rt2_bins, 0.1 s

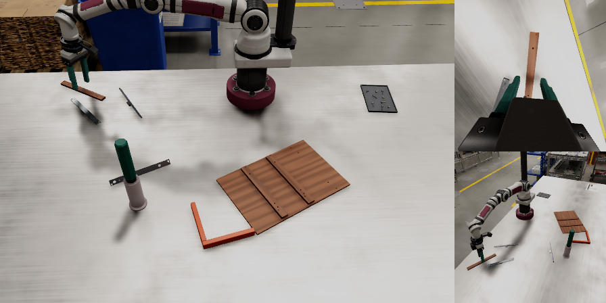R -41 -596 799, -1 -10 -99, -86 51 -5, 44. Camera 1082 -115 1591, -70 2 -72, 3 100 0

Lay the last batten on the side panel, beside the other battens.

0 128 127 122 128 128 128 115
